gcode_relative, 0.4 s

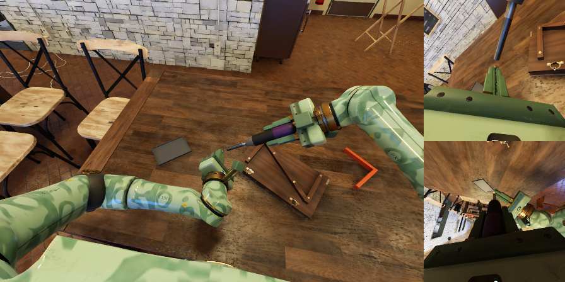R 463 -99 1014, 0 77 -64, -89 -29 -34, 33. L 453 39 899, 93 4 -36, -26 -62 -74, 2. Base. Camera 130 12 1396, 60 10 -79, 16 -99 0

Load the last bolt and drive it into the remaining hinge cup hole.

T1 G91 G1 X0.0 Y0.0 Z0.0 A0.0 B0.0 C0.0 S22.8
T2 G91 G1 X-0.8 Y-7.8 Z11.6 A0.0 B0.0 C0.0 S0.1
